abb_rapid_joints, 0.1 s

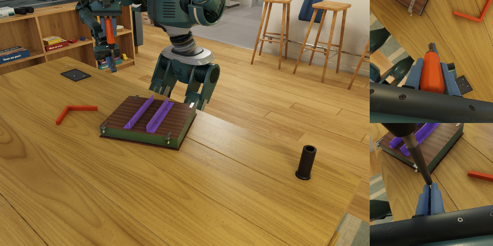R joints 55 60 -83 129 -118 30 -1, 369 -63 136, 28 74 -61, 94 -35 0, 2. L joints 125 5 -108 96 -55 75 -58, 373 -50 303, 0 0 -100, 66 -75 0, 30. Torso joints 390. Base. Camera 1159 1033 661, -65 -55 -52, -65 76 0
T_ROB_R: MoveAbsJ [55.0,60.5,-82.9,129.2,-117.8,30.2,-0.6], vmax, fine, tool0;
T_ROB_R: g_MoveTo 1.7;
T_ROB_L: MoveAbsJ [125.5,4.7,-108.3,95.7,-55.2,74.5,-58.3], vmax, fine, tool0;
T_ROB_L: g_MoveTo 30.5;
Set_torso [389.7];
Set_base [0.0,0.0,0.0];

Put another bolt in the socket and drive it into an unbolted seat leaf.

T_ROB_R: g_MoveTo 0.0;
T_ROB_L: MoveAbsJ [124.8,5.0,-107.5,95.6,-55.9,75.3,-62.3], vmax, fine, tool0;
T_ROB_L: g_MoveTo 1.0;
Set_base [0.0,0.1,0.0];
